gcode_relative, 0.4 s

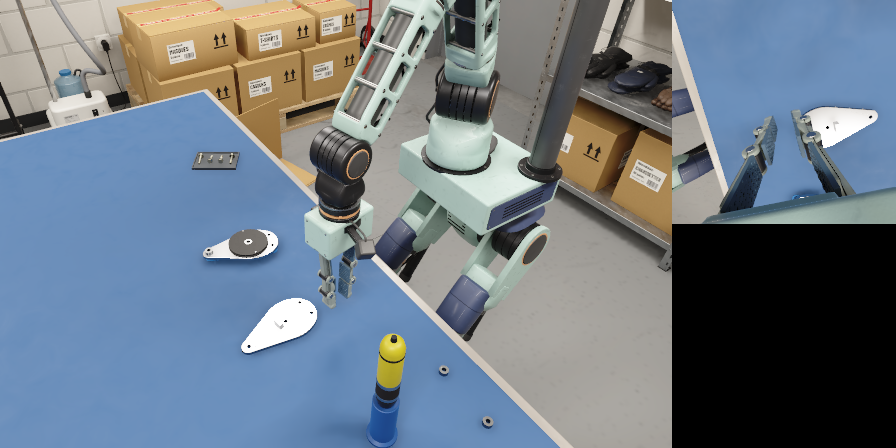R 427 142 82, 1 -1 -100, 99 17 1, 25. Camera 769 655 752, -42 -64 -64, -84 54 1

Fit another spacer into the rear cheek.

G91 G1 X-40.7 Y79.3 Z0.3 A-0.2 B0.0 C25.2 S24.8
